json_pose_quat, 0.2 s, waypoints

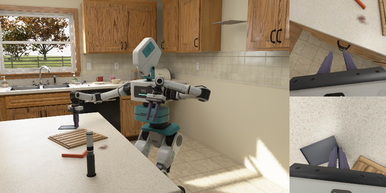R 469 -456 19, 0 0 -100, -18 98 0, 7. L 419 268 171, 42 0 -91, 0 -100 0, 40. Base. Camera 1758 1255 594, -78 -60 -16, -61 79 -1
{"right": {"position": [0.469, -0.456, 0.019], "rotation": [0.002, 0.089, -0.996, 0.000], "gripper": 0.007}, "left": {"position": [0.419, 0.268, 0.171], "rotation": [0.001, 0.976, -0.002, 0.217], "gripper": 0.040}, "base": [0.000, 0.000, 0.000]}

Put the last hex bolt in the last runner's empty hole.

{"right": {"position": [0.471, -0.465, 0.020]}}
